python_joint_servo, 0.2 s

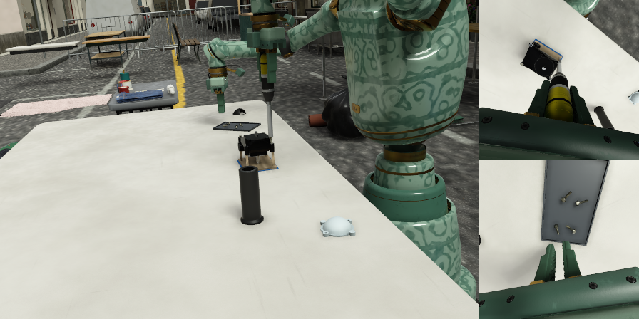R joints 58 53 -49 89 104 -115 78, 520 -378 63, 0 0 -100, 24 97 0, 13. L joints 130 37 -114 114 136 -91 117, 446 154 243, 2 1 -100, -34 94 0, 31. Torso joints 269. Base. Camera 680 1366 428, -11 -95 -31, -99 14 -8
right.servo_j([1.008, 0.926, -0.847, 1.546, 1.817, -2.011, 1.356])
right.gripper.move(0.013)
left.servo_j([2.275, 0.648, -1.989, 1.998, 2.373, -1.593, 2.047])
left.gripper.move(0.031)
torso.move(0.269)
base.move(0.000, 0.000, 0.000)

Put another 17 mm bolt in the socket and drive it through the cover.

right.servo_j([1.009, 0.925, -0.847, 1.545, 1.817, -2.012, 1.356])
left.servo_j([2.275, 0.647, -1.988, 1.992, 2.380, -1.596, 2.041])
left.gripper.move(0.021)
